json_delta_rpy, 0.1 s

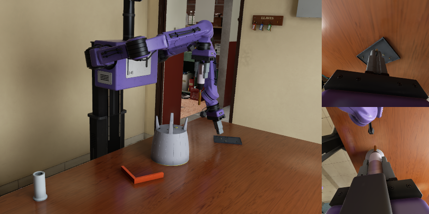R 498 35 376, 0 0 -100, 100 2 0, 35. L 538 203 61, 28 17 -95, -91 37 -20, 3. Base. Camera 1288 -1297 619, -59 77 -26, 79 62 4

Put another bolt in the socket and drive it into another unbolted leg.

{"right": {"grip": 0.27}, "left": {"position": {"x": -0.9, "y": -5.8, "z": 4.2}, "rotation": {"roll": -3.4, "pitch": -1.8, "yaw": 0.1}, "grip": 0.06}}
